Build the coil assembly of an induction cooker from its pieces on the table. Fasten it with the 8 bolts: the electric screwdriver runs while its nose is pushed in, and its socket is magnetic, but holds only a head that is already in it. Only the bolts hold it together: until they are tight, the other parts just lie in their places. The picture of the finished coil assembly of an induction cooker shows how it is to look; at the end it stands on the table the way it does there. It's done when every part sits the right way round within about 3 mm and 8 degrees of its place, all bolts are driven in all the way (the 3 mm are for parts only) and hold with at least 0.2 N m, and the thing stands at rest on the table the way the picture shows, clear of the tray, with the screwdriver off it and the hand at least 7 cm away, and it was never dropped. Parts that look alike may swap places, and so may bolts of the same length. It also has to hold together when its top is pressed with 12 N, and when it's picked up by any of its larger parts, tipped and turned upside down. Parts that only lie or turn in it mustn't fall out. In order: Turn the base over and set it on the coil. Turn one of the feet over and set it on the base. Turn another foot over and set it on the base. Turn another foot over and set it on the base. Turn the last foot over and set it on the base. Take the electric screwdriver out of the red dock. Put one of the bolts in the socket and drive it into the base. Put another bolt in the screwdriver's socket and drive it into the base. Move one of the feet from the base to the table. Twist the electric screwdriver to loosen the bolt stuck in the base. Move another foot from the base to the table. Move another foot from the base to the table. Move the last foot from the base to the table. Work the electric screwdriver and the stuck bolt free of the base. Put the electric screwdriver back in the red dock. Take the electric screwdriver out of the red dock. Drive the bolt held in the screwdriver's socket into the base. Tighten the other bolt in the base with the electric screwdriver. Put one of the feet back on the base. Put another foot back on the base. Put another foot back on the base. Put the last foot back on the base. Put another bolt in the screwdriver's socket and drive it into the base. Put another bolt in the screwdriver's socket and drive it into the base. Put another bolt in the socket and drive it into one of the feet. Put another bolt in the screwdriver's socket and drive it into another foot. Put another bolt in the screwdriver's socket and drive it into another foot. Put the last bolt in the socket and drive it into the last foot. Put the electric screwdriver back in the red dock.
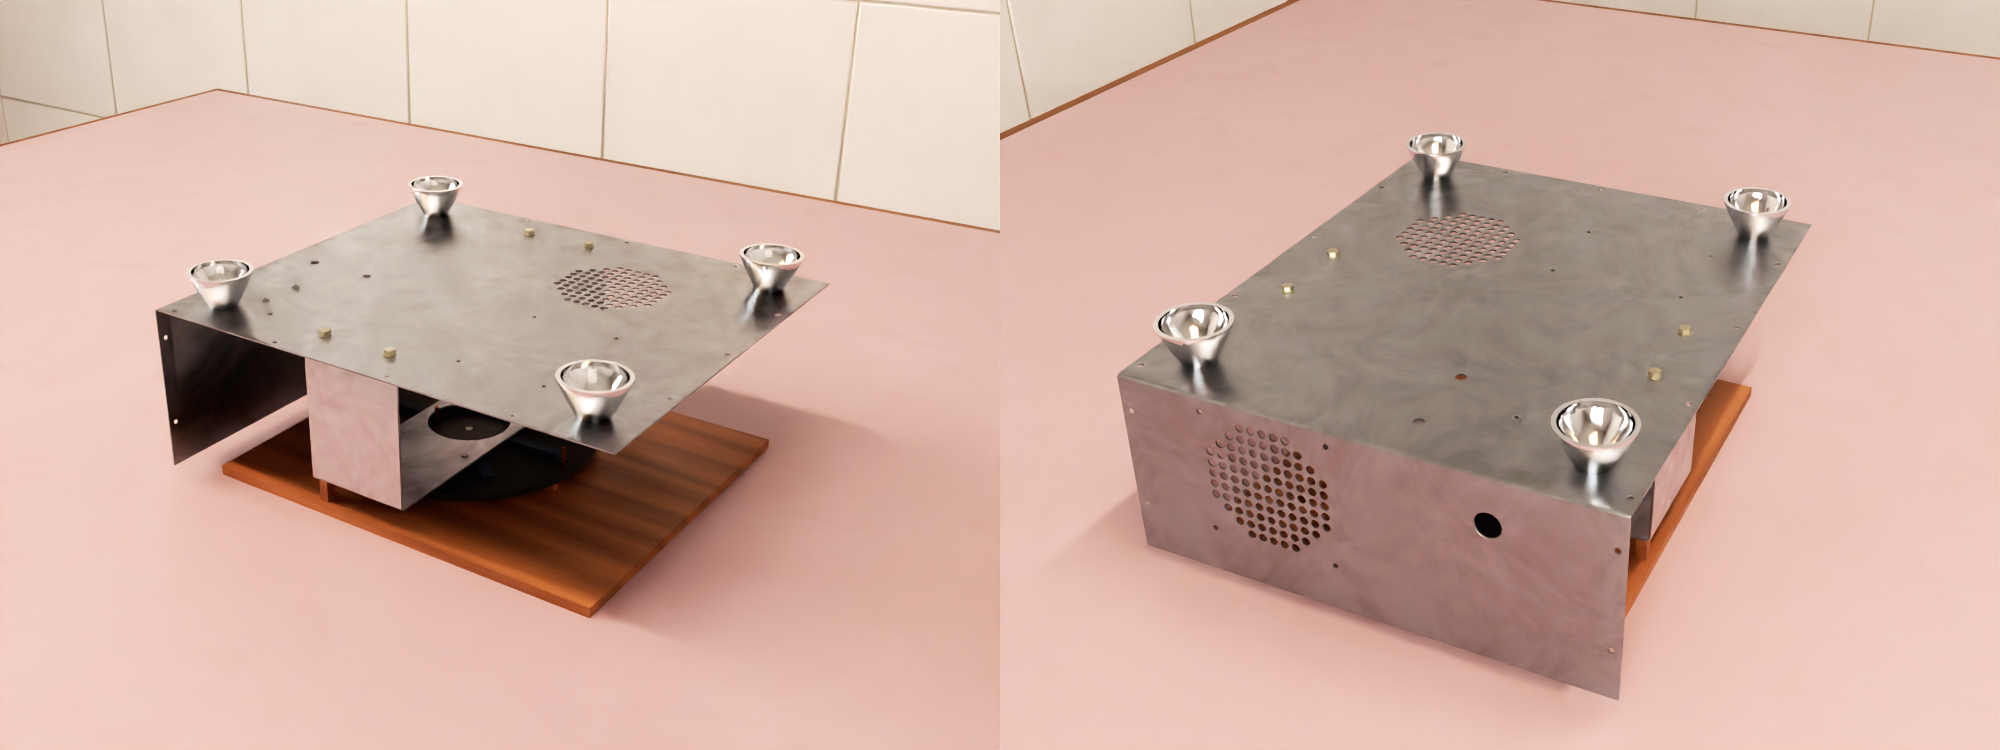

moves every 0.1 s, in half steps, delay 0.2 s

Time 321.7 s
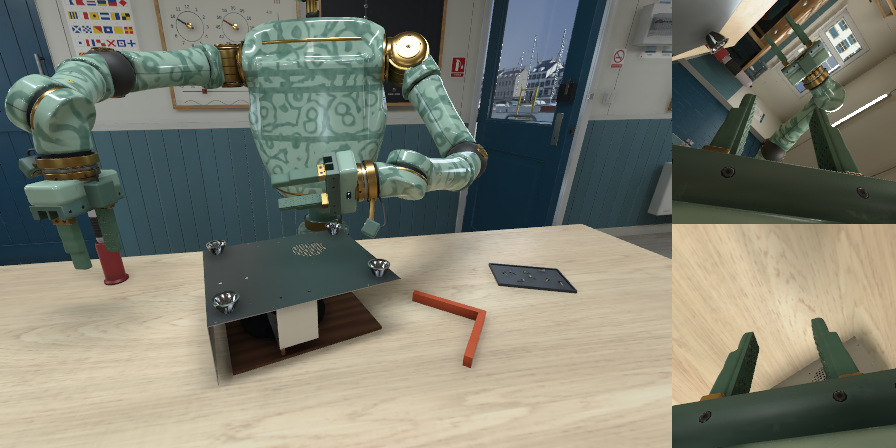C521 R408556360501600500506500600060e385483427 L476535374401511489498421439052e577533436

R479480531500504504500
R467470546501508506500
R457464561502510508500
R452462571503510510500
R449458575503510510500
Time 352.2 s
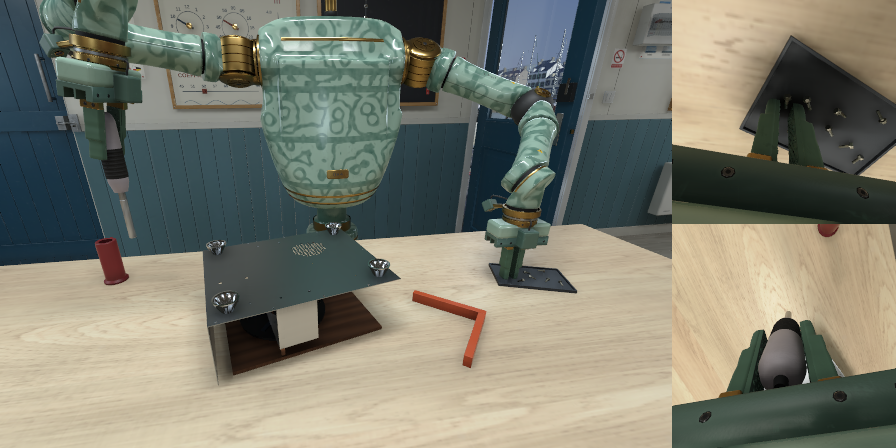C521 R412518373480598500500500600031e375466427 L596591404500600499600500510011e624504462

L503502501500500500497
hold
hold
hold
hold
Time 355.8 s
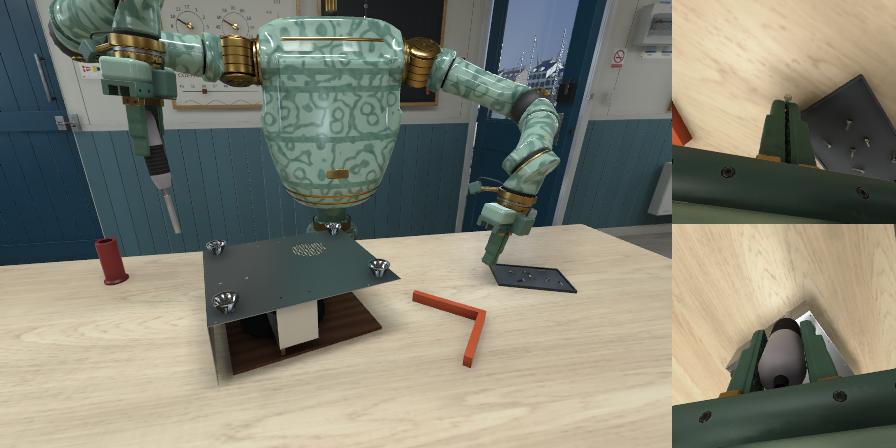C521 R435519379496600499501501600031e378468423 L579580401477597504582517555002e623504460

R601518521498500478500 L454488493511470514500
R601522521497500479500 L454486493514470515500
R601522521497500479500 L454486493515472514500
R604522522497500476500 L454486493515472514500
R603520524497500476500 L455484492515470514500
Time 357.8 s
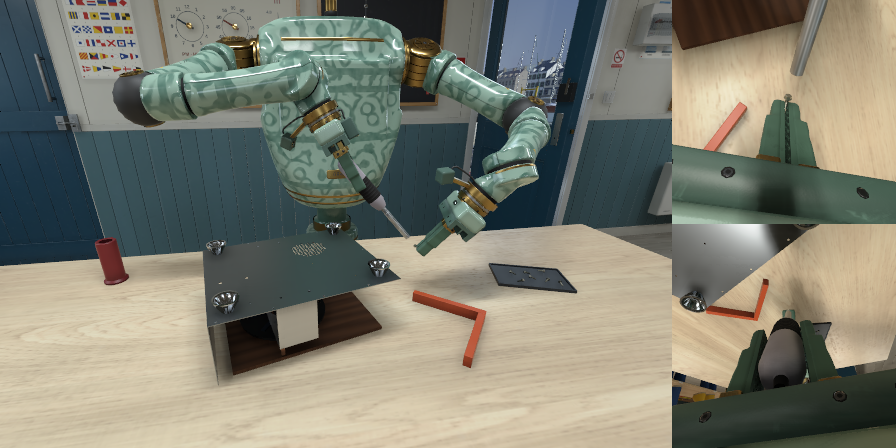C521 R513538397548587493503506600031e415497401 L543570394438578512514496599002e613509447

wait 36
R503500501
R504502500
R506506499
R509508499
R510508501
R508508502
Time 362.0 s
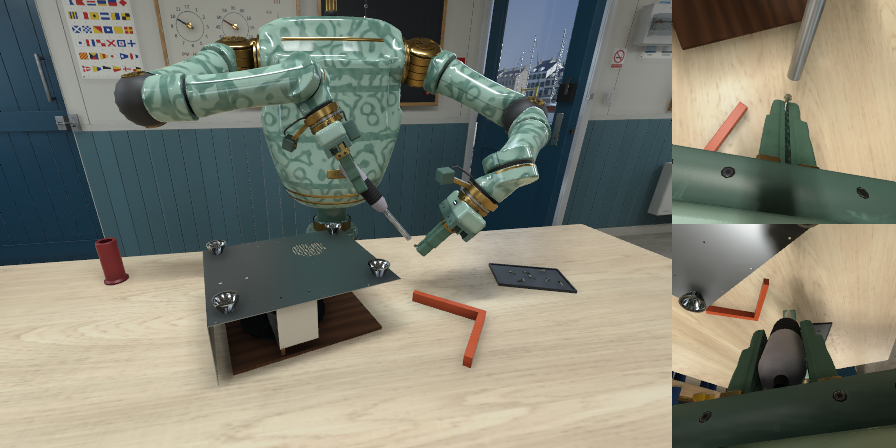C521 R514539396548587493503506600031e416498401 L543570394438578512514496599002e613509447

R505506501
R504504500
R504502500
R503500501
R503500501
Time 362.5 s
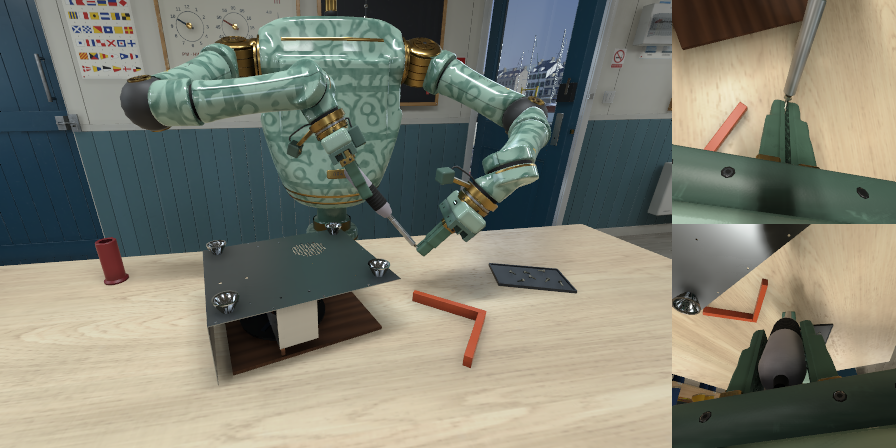C521 R516542396548587493503506600031e418499401 L543570394438578512514496599002e613509447

R503500501
R503502501
hold
hold
L498496501
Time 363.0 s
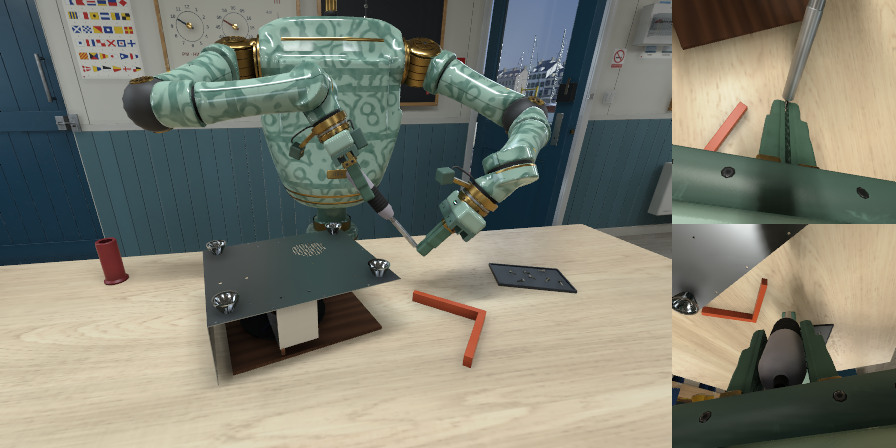C521 R517542396548587493503506600031e419500401 L543571394438578512514496599002e613509447

hold
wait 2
Re501494497
hold
hold
R501500502
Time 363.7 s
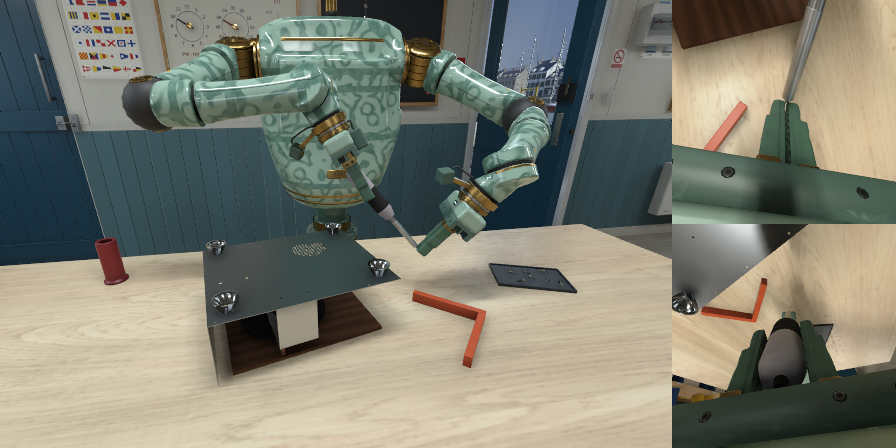C521 R517542396548587493503506600031e418499401 L543570394438578512514496599002e613509447

hold
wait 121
L498498501501500502514
L498498501501500502508
L501500502500500500500
R492490502 L512494500
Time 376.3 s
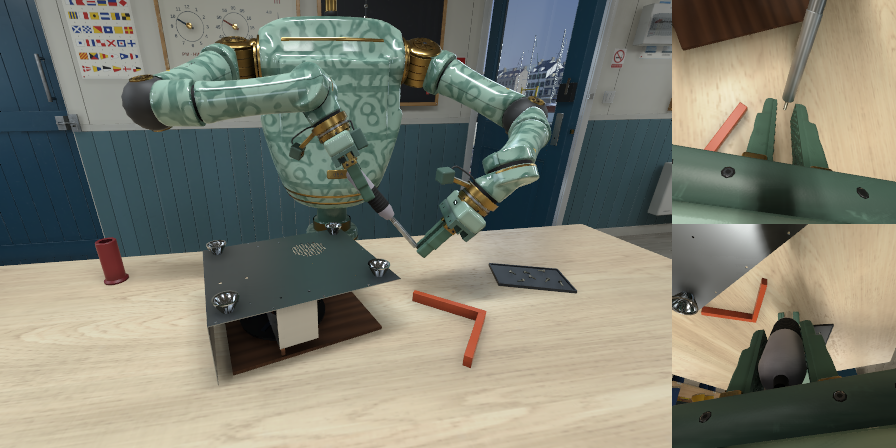C521 R517543396548587493503506600031e419499401 L543570394438577512514495599009e613509447

R485480502 L522490498498502497500
R476472496501500502500 L537494503493508492500
R471468482502500508500 L548504511488514488500
R466466459503502517500 L559512513484518484500
R467464441504502526500 L566516517482522481500
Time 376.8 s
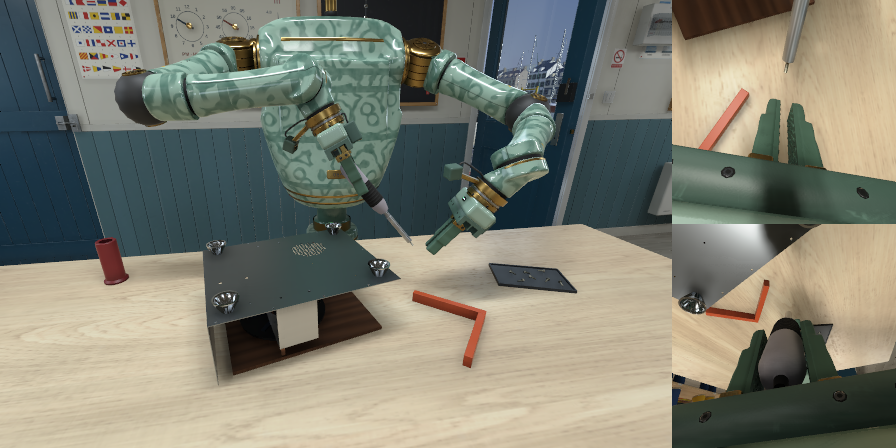C521 R511537393544590494503505600031e415495400 L552570395444582511521501598009e616506449

R463460431503502528500 L570518516482524478500
R460454426504504530500 L571520513482524478500
R460450426504504530500 L568520513485524479500
R463446427504504530500 L568518513485526479500
R466448427502504531500 L570514512487526478500
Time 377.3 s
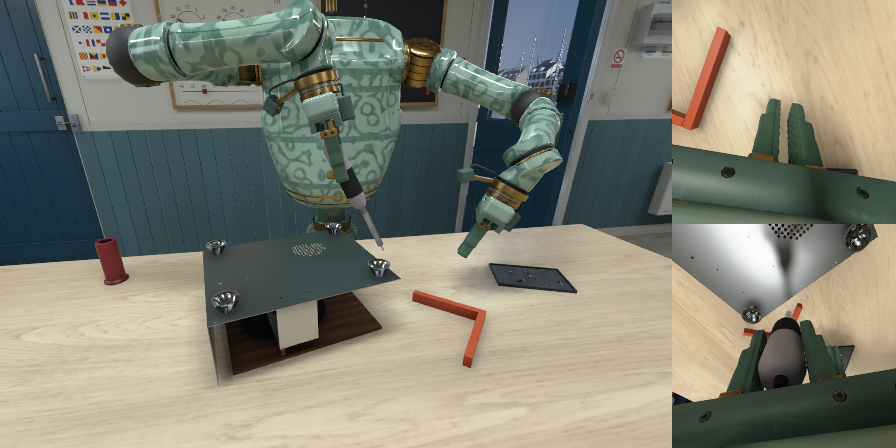C521 R502527376520598498505501600031e421476396 L570575398462592508542509590009e622503456

R467454429502504531500 L571512513488526477500
R466472432503504533500 L570514516488526477500
R465494434502504531500 L569516517488526477500
R472514445501504525500 L569516517491526477500
R479528457500502519500 L565516519494526478500
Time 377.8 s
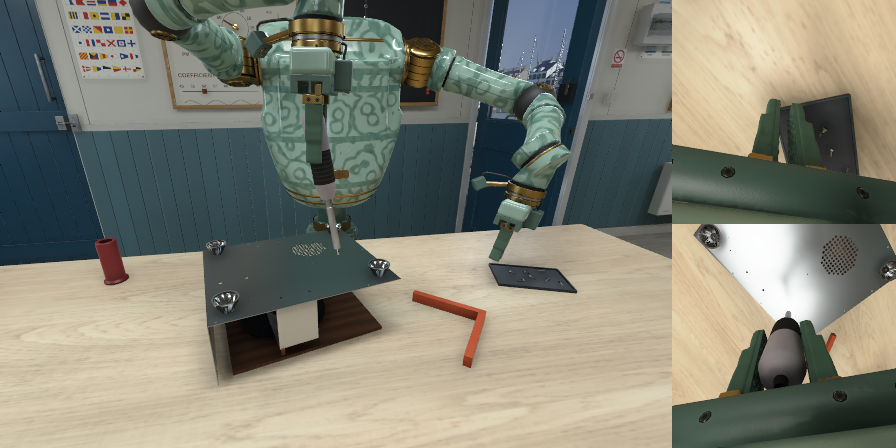C521 R493519356490600502508499600031e438462395 L589579402484599503565508575009e626501462

R487530475498500513500 L553520515495522480500
R493524492 L541528510496516486500
R497512499 L522530506498508492500
L505528501
L500518500
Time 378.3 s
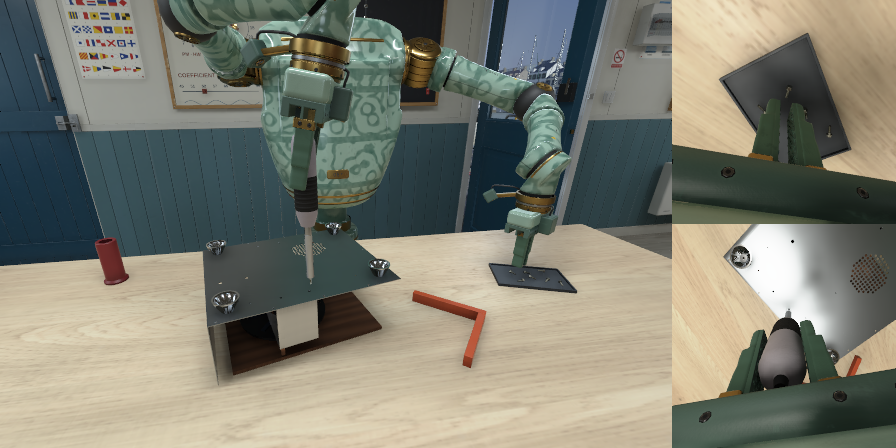C521 R490525350481598502509500600031e445464395 L602586405500600500578500562009e627501466

R499498503
R499498503
hold
hold
hold
hold
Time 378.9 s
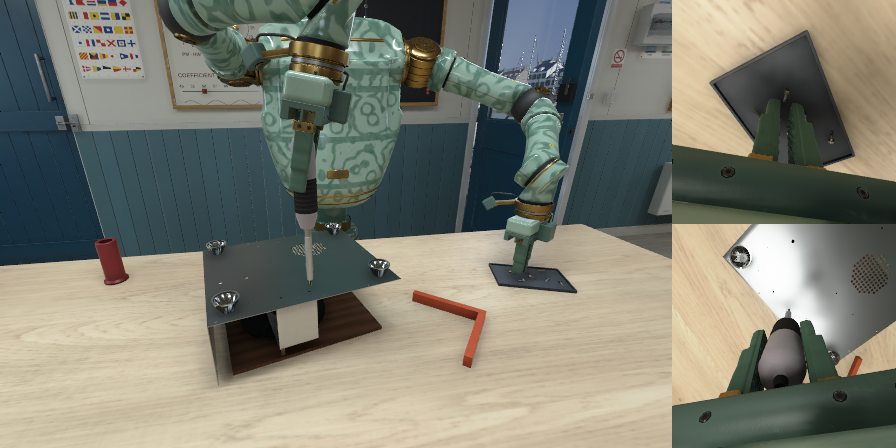C521 R490526350481598502509500600031e444465395 L602589405500600500578500562009e626502466

hold
hold
hold
hold
hold
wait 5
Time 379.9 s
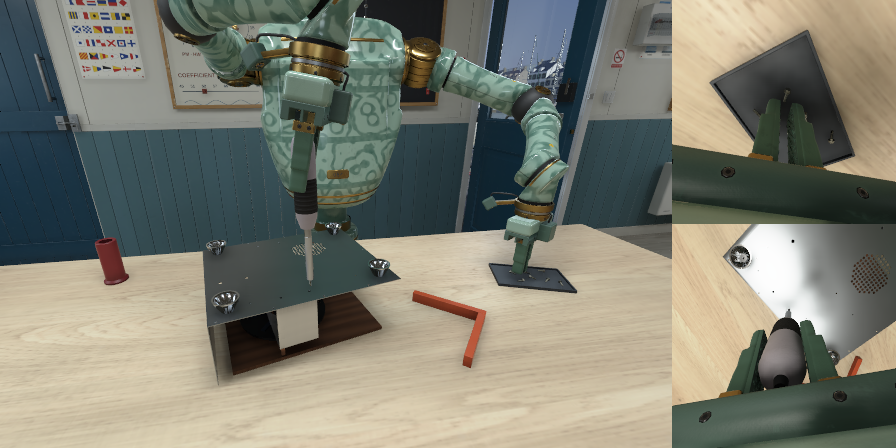C521 R490526350481598502509500600031e444465395 L602588405500600500578500562009e626502466

hold
hold
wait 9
R498500504
R496502505
R495504503
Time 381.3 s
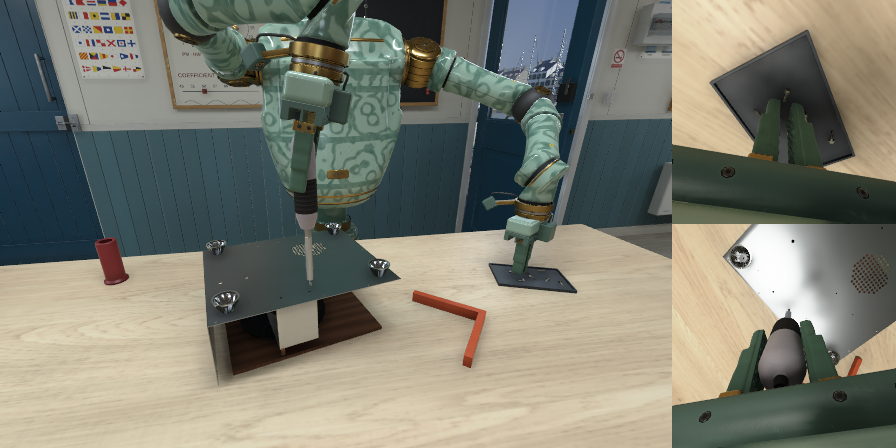C521 R490526350481598502509500600031e444465395 L602588405500600500578500562009e626502466

R497506502
R499506503
R501502502
R500500500
hold
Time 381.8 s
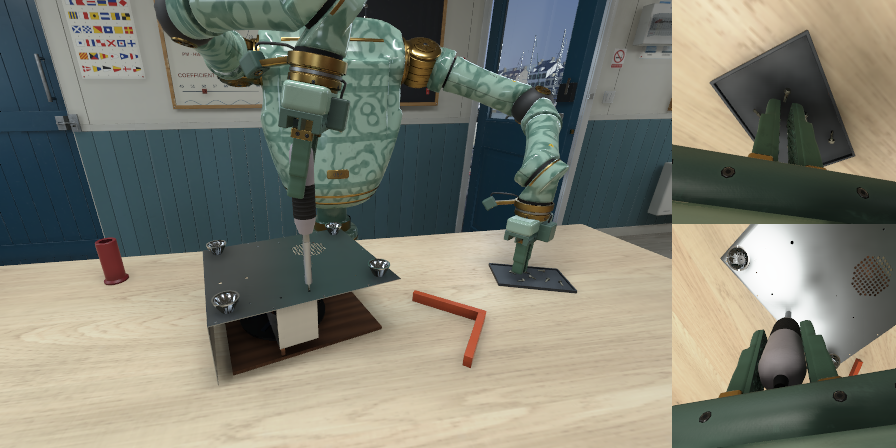C521 R489528351481598502509500600031e443466394 L602588405500600500578500562009e626502466

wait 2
R499498503
hold
R500498500
R500498500
R501500502
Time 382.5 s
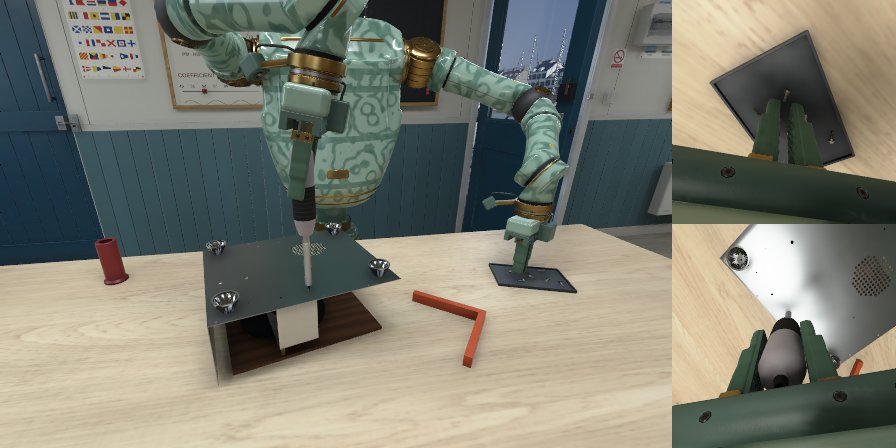C521 R489528351481598502509500600031e443466394 L602588405500600500578500562009e626502466

hold
R498500501
hold
R501500502
R501500502
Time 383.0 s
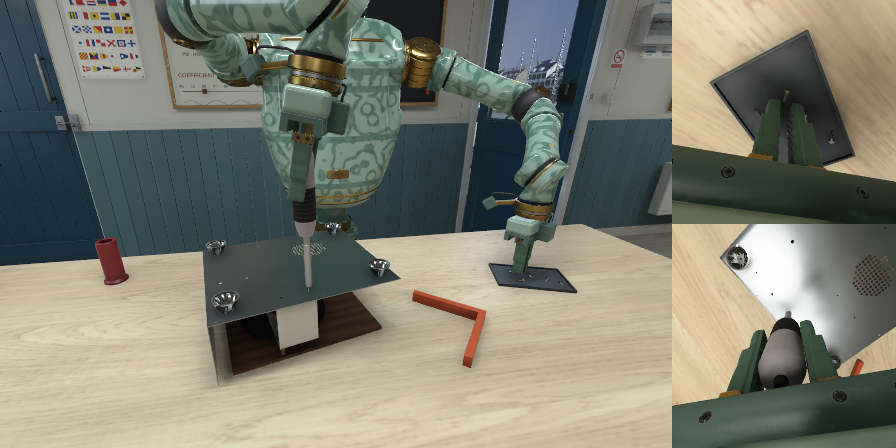C521 R489529350481598502509500600031e443466394 L602588405500600500578500562009e626502466

R501500502
R498500501
R498500501
R499500503
R501500502
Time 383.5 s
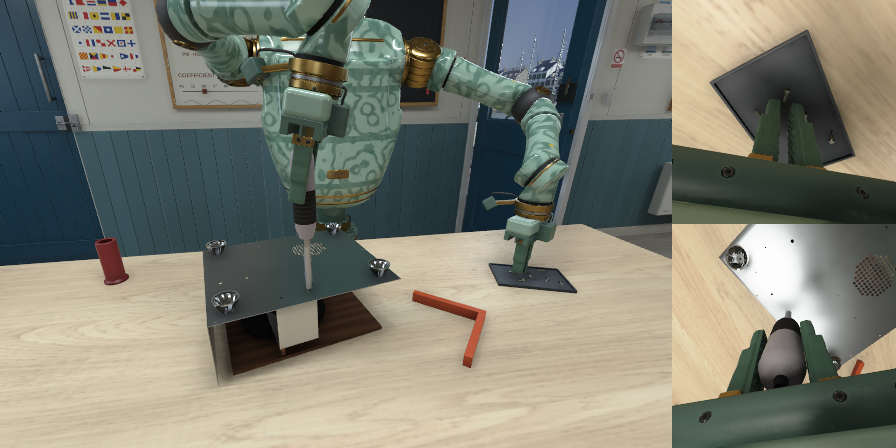C521 R489530350481598502509500600031e443467394 L602588405500600500578500562009e626502466

hold
hold
hold
Re512468504
hold
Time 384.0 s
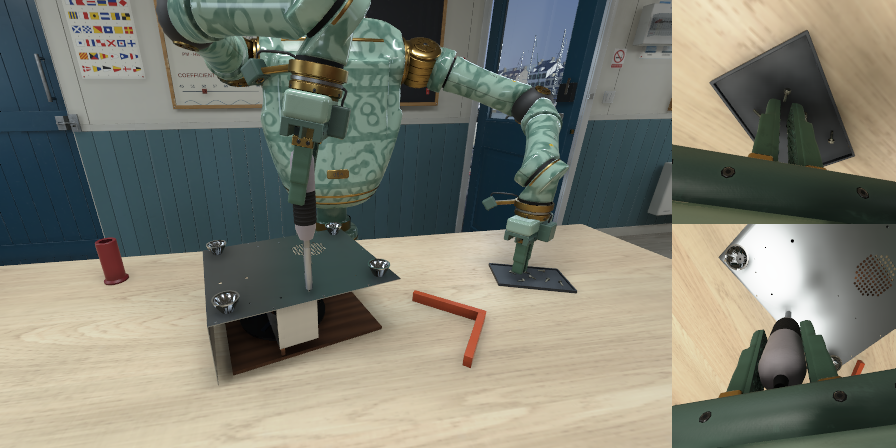C521 R489530350481598502509500600031e444467394 L602588405500600500578500562009e626502466

hold
R498500501
R498504501
R498506501
R500508500
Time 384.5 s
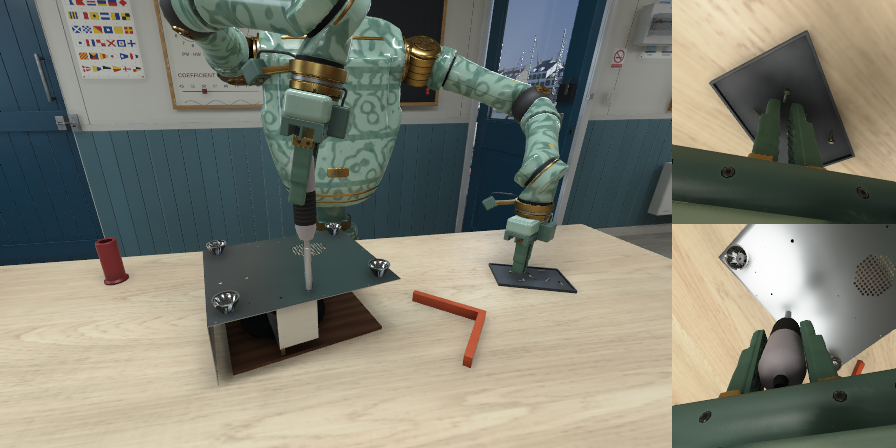C521 R489530350481598502509500600031e445463395 L602588405500600500578500562009e626502466

R500508500501500502500
L500500500
R498506501
hold
hold
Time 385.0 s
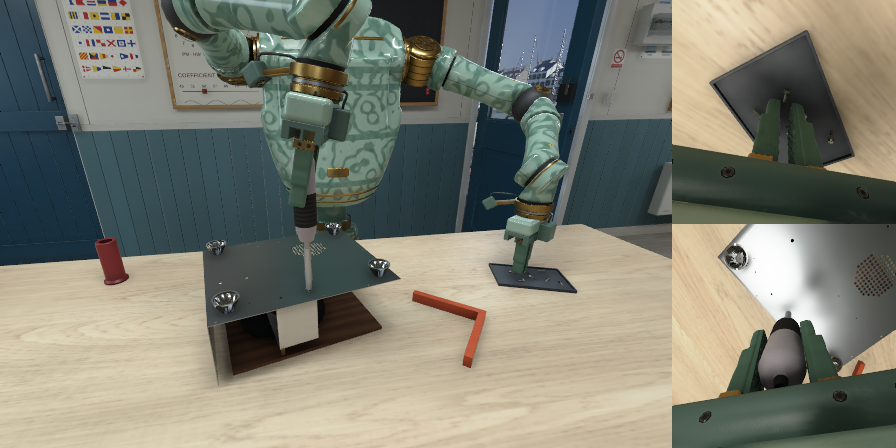C521 R490531350480598502509500600031e446463395 L602589405500600500578500562009e626502466

hold
hold
hold
hold
hold
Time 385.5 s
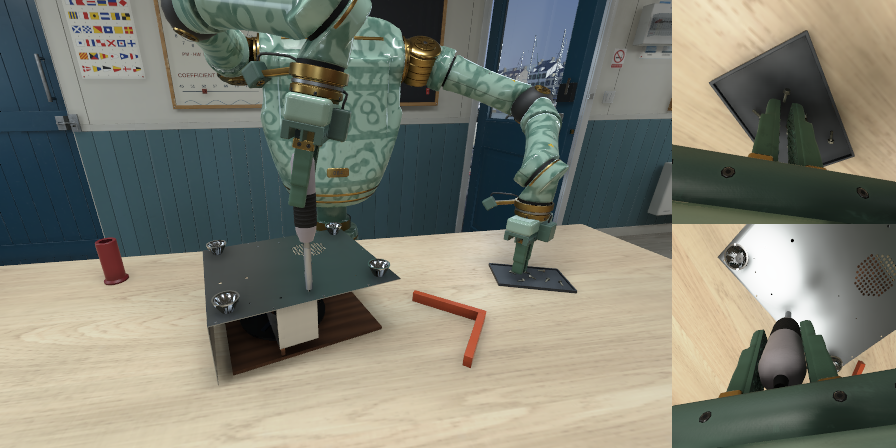C521 R490531350480598502509500600031e446463395 L602589405500600500578500562009e626502466

hold
hold
Re503492501
hold
hold
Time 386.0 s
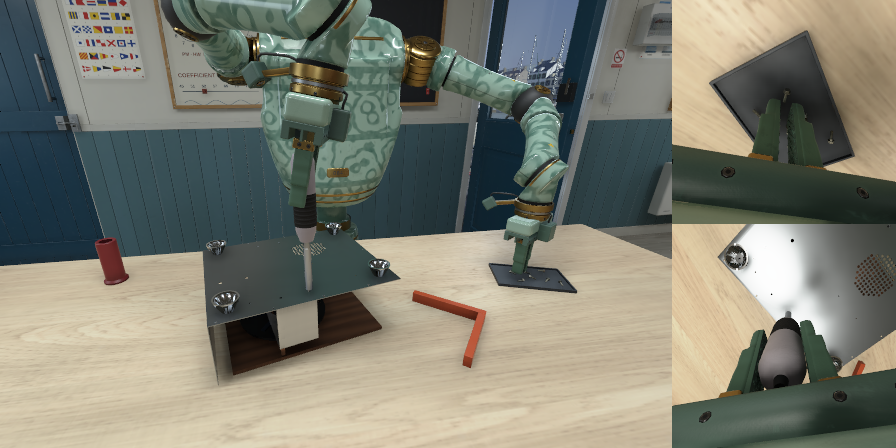C521 R489531350481598502509500600031e446462395 L602589405500600500578500562009e626502466

hold
hold
hold
hold
hold
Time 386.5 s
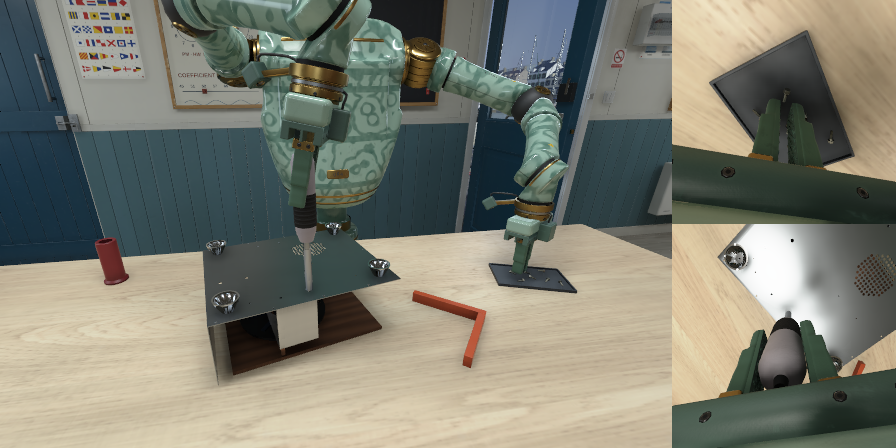C521 R490531350480598502509500600031e446462395 L602588405500600500578500562009e626502466

hold
hold
hold
hold
hold
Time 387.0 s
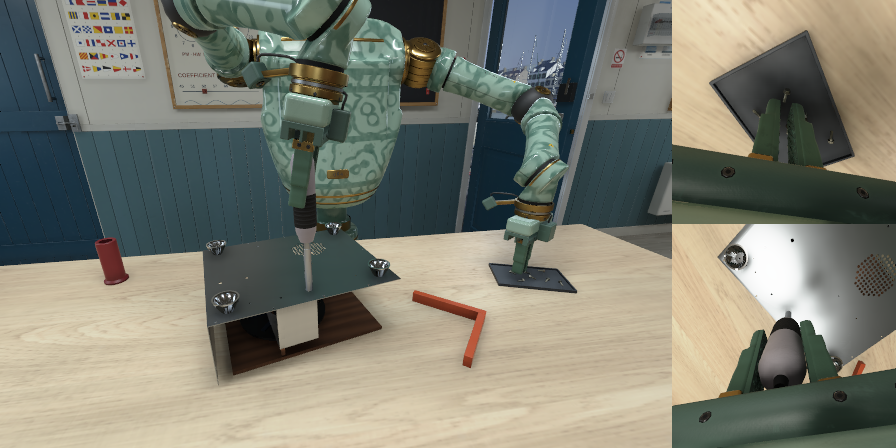C521 R490531350480598502509500600031e446462395 L602588405500600500578500562009e626502466

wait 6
L498502501
L498506501
L498510501
L498510501
L498508501
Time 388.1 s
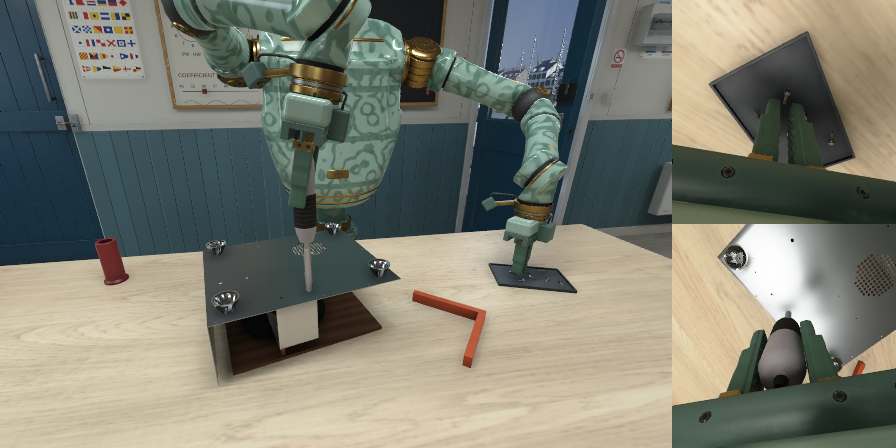C521 R490531350480598502509500600031e446462395 L602589405500600500578500563009e626503466

L500508500
L500506500
L500502500500500500497
hold
L500502500500500500497
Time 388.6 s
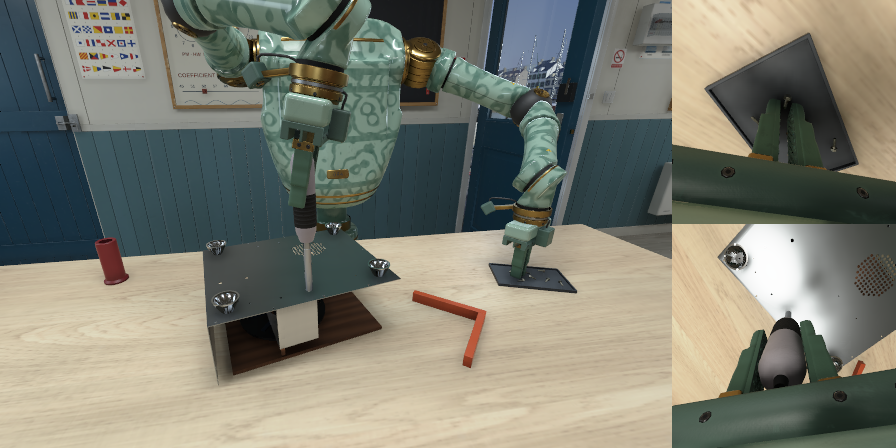C521 R490531350481598502509500600031e446462395 L602591405500600500578500562003e626504465

hold
hold
L501502502500500500506
hold
hold
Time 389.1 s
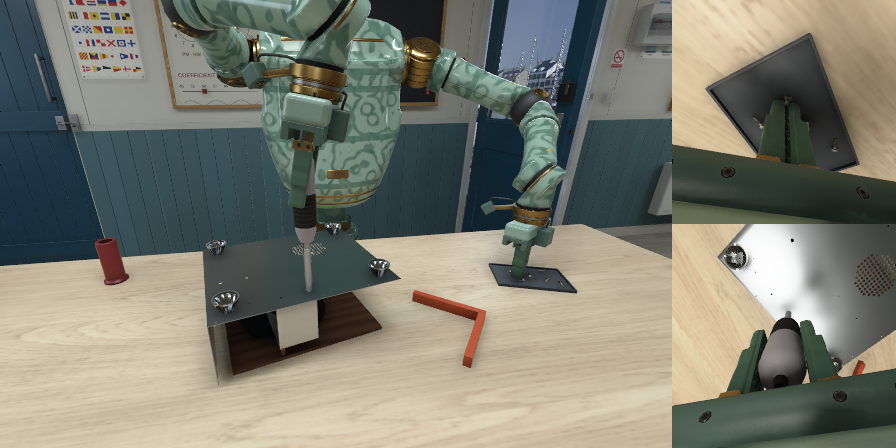C521 R490531350481598502509500600031e446462395 L602591405500600500578500562002e626504465

hold
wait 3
Le496510505
hold
hold
hold
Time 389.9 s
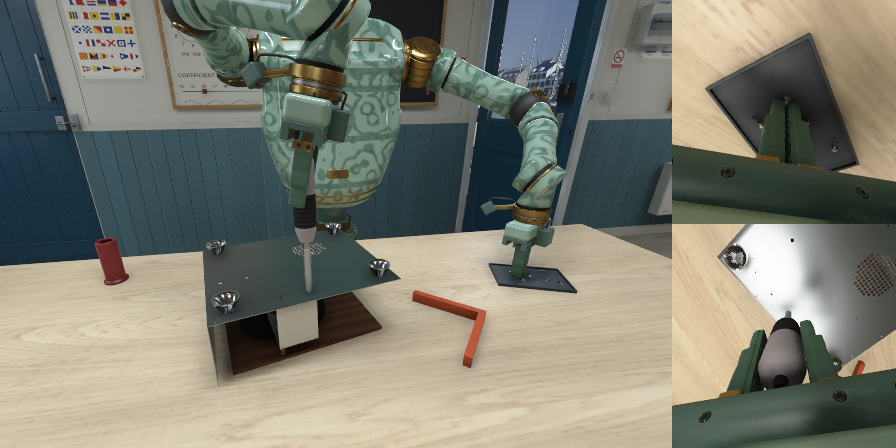C521 R490531350481598502509500600031e446462395 L602591405500600500578500562002e625505466

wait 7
L501502502502500499490
R498500501 L501496502
R500492500 L499486503
R500480500 L499468498
R501464502 L499456498
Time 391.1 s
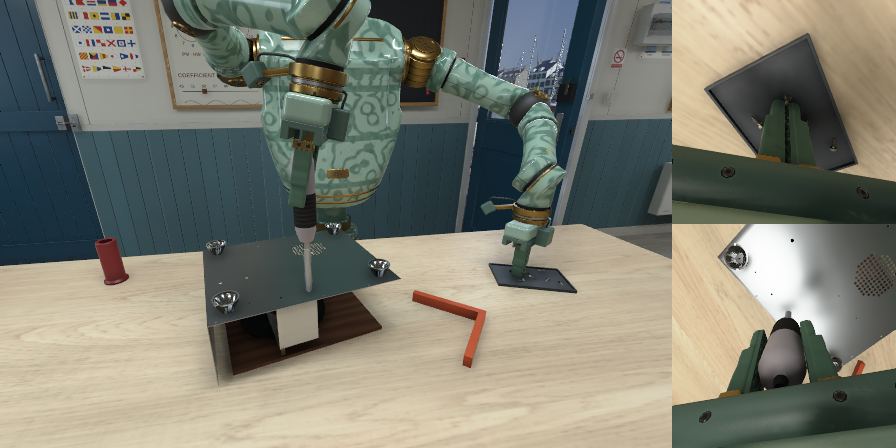C521 R490530350480598502509499600031e446462395 L602589406500600501578499562002e626504466

R501460502 L500456500
R499472503 L501468502
R500482500 L500482500
hold
hold
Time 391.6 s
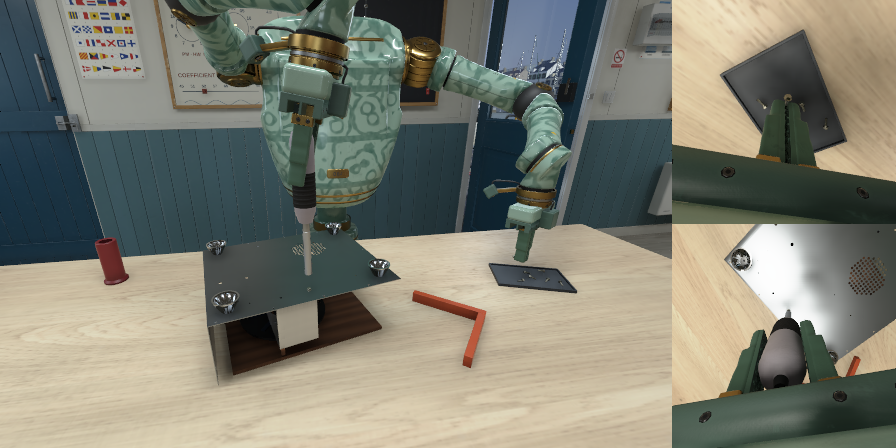C521 R490523350480598502509500600031e446457396 L602581405500600501578499562002e628500467

hold
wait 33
R502496503499500498500 L498498501
R506494506500500496500 L492496495499496503500
R511494510498498489500 L483492487500490507500
R521494515498494480500 L472484477502484511500
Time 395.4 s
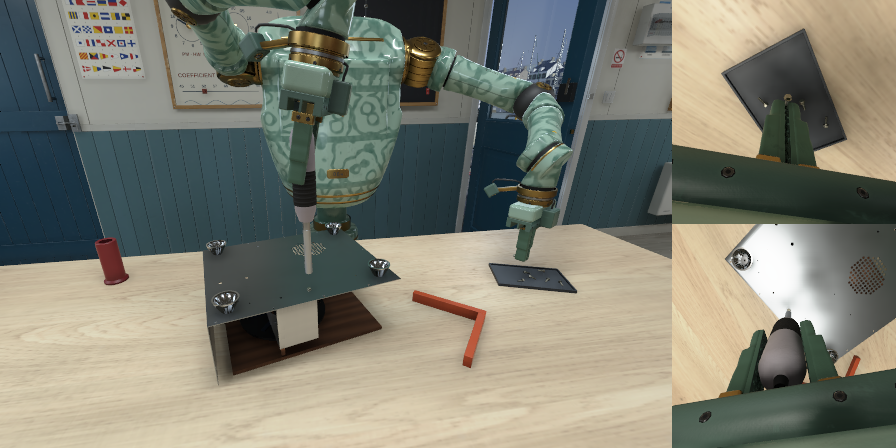C521 R490523351481598502509500600031e446457396 L602581405500600501578499563002e627500467

R531494521497492476500 L463478469502478515500
R540496527497492472500 L455476464503472517500
R546500533497492467500 L450476460504470519500
R547504535496490465500 L450474460505470520500
R547508535496490465500 L450472460507470519500
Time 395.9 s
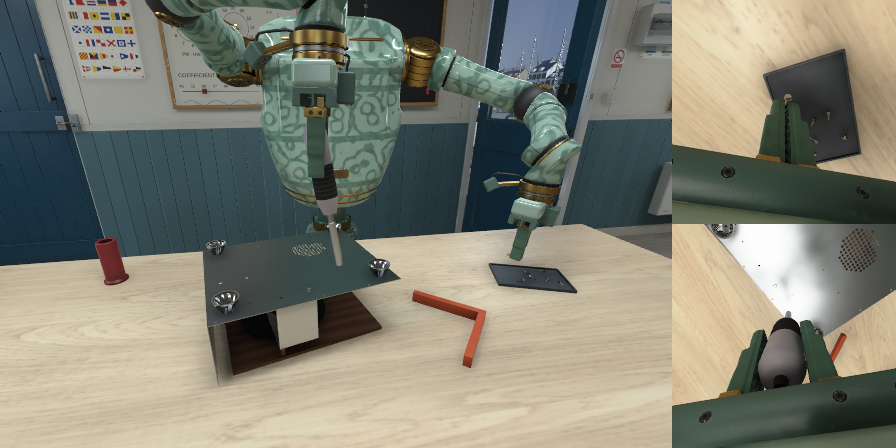C521 R498522356502600499503501600031e435460395 L592576397487599501563507577002e624502460

R549510536494490466500 L449472461509470518500
R551512535494490466500 L446468460510472520500
R550512533494492466500 L448466459510472520500
R547512532491492466500 L449466458511470519500
R547510532491490466500 L449470458511472519500
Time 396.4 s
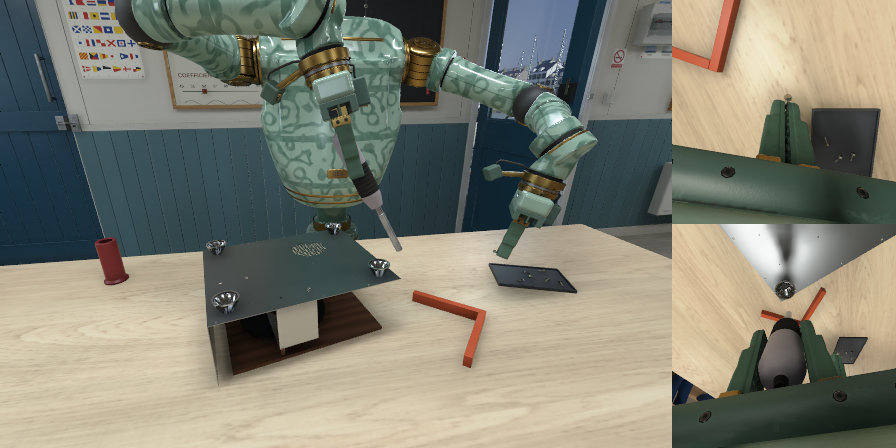C521 R512525365534594495495507600031e425470395 L578568385468595503537510592002e618502449

R546510531492492467500 L450472460511474519500
R545514529492494472500 L455476464512476516500
R541516522494494478500 L461482470510480513500
R531516512 L473486481507488508500
R519514505498498497500 L485490490503494505500
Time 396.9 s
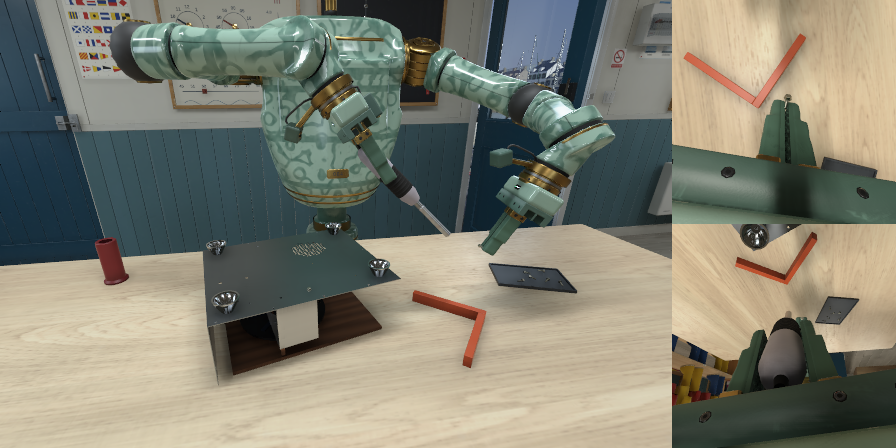C521 R525530373561579492492517598031e422482396 L564561373451587504510501600002e610502440

R509508504499500498500
hold
hold
L501498502500498500500
hold
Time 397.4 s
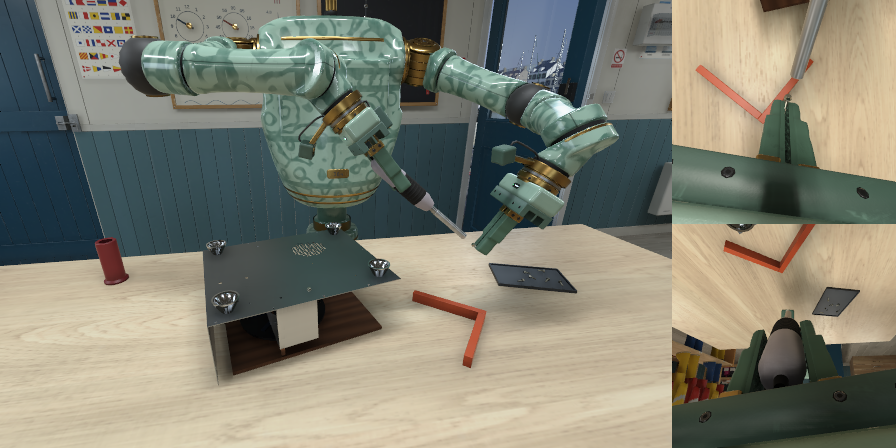C521 R528532374562578491492518598031e424484396 L562560372449586504507500600002e609502439

L500500500500500500500
L498500501
hold
hold
L501498502
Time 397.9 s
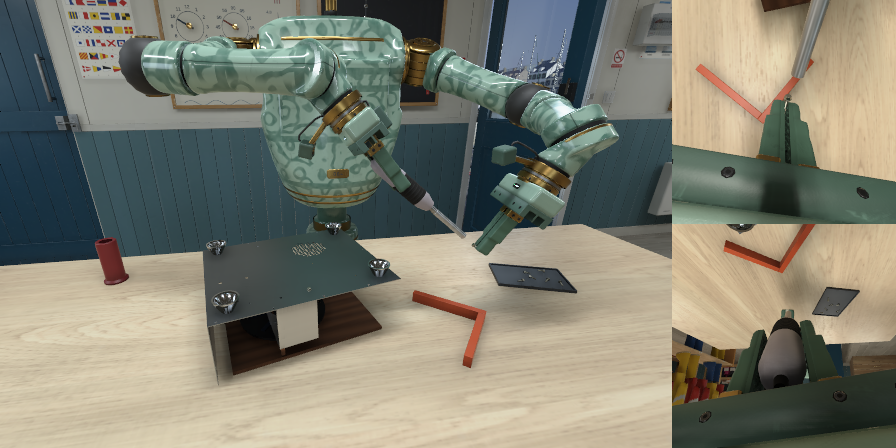C521 R528532374562578491492518598031e424484396 L562560372449586503506500600002e609502439

hold
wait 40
R502498499
R503500498
R506502499
R509506499499500498500
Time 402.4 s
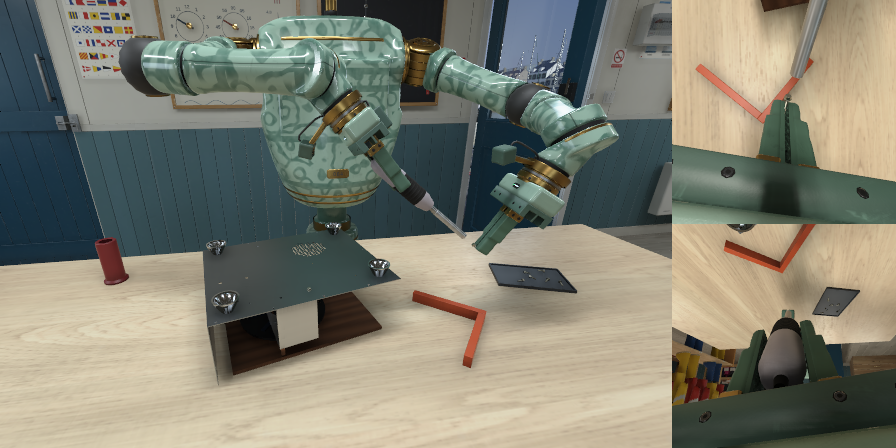C521 R528532374562578491491518598031e425485396 L562560372449586503506500600002e609502439

R512508500
R511506503
R508504502
R505502501
R504502500
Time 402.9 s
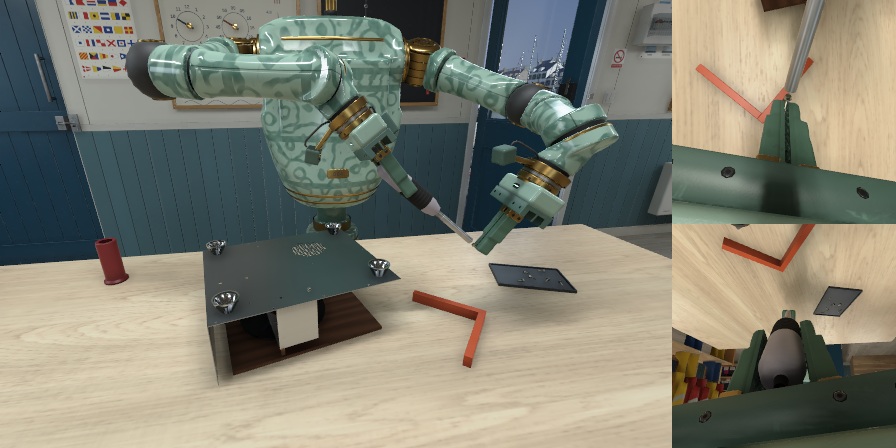C521 R531535373562578491491518598031e427486396 L562560372449586503506500600002e609502439

R503502501
R503500501
R504500502 L498496501
R504500502
R504500502
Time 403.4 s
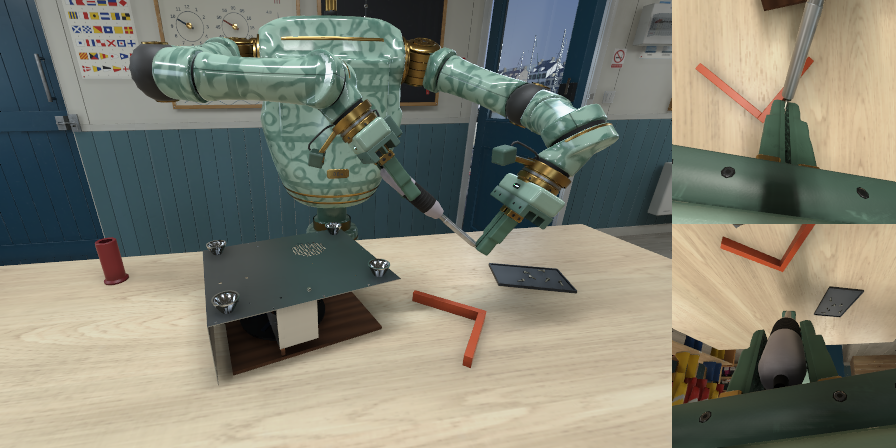C521 R532536373562578491492518598031e428487396 L563560372449586503506500600002e610502439

R504502502
hold
hold
hold
hold
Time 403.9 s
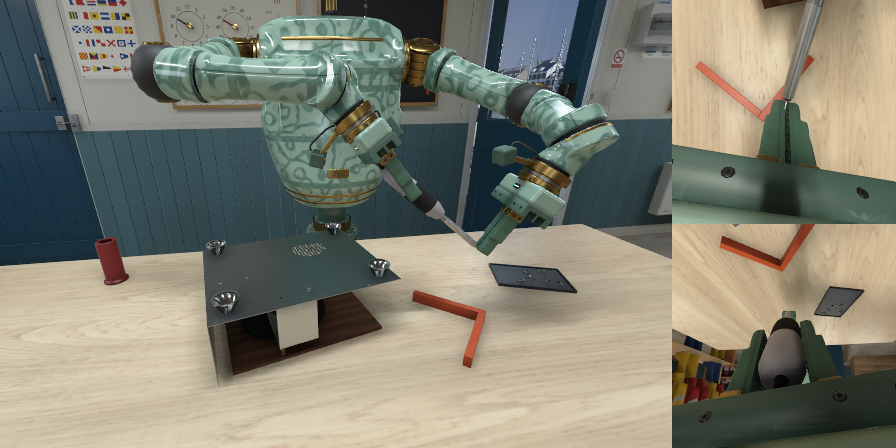C521 R533536373562578491492518598031e428487396 L563560372450586503506500600002e610502439

Re504514502
hold
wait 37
R501498502
R497496502
R495494503
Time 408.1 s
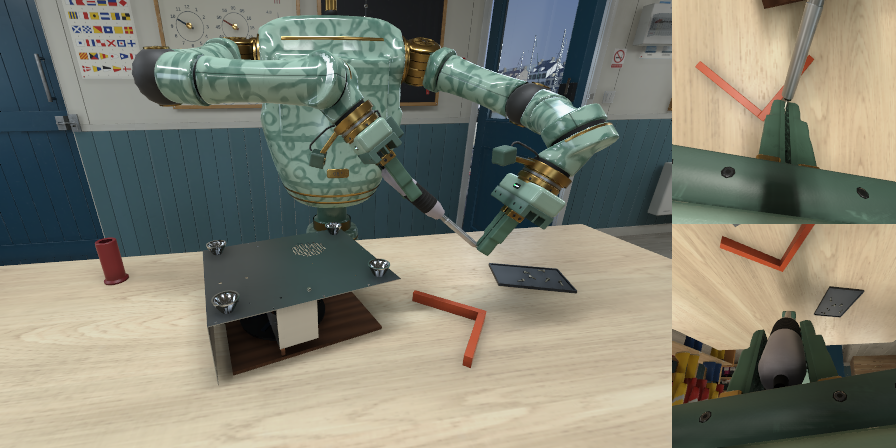C521 R533536373562578491492518598031e428488396 L563560372450586503506500600002e609502439

hold
R501498502
R503500501
R503500501
R503500501
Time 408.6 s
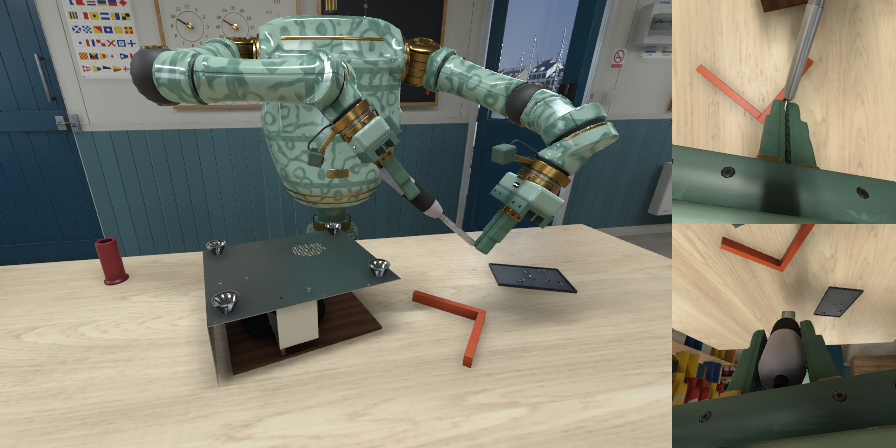C521 R532535373562578491492518598031e428488396 L562559372449586503506500600002e609502439

R501500502
R503500501
hold
R501500502
hold
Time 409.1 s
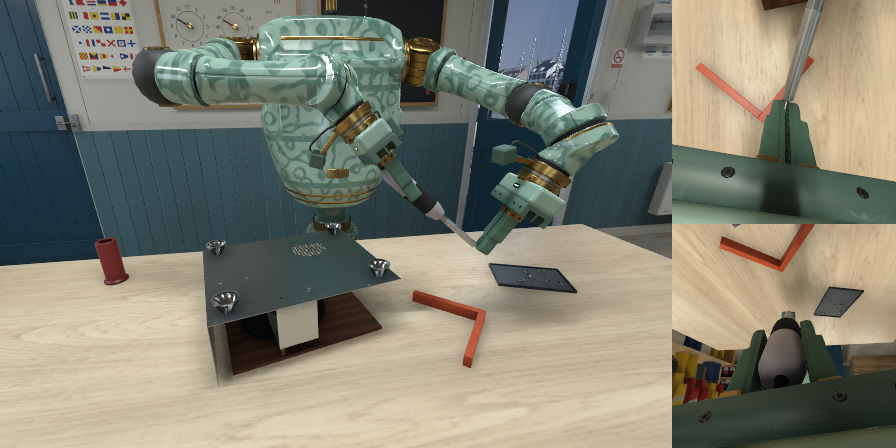C521 R533536373562578491491518598031e429488396 L563560372449586503506500600002e609502439

hold
hold
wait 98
L497498502500500500514
L497498502500500500508
L498498501
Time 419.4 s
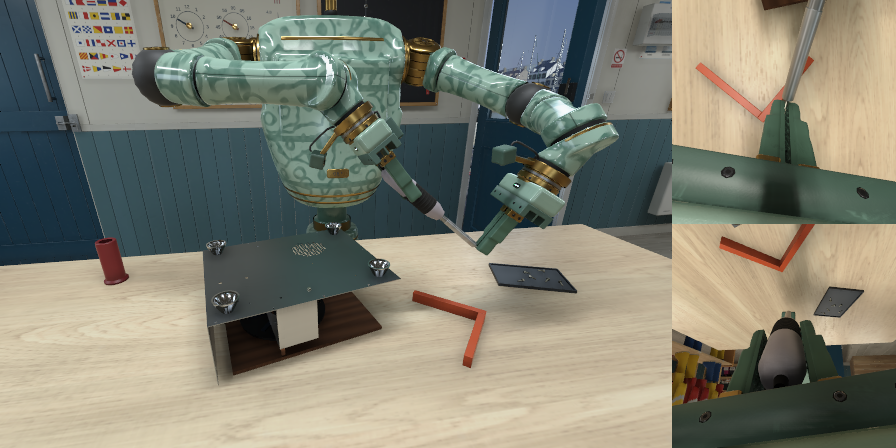C521 R533536373562578491491518598031e428488396 L563560372450586503506500600007e609502439

hold
hold
R492490502 L508494502
R479480503 L518490503500502500500
R460472507500500504500 L531500512495508496500
R442472512501500513500 L542516524491512489500
